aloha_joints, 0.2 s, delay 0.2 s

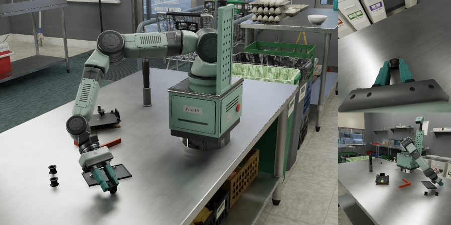R joints -34 85 42 80 8 40 62, 109 499 26, -73 29 -62, 37 93 0, 27. Camera -629 1469 713, 44 -83 -35, -88 -47 -2
[-0.592, 1.475, 0.732, 1.391, 0.147, 0.706, 1.085, 0.29]

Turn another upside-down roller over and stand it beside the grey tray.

[-0.766, 1.273, 0.564, 1.500, 0.113, 0.558, 1.272, 0.24]
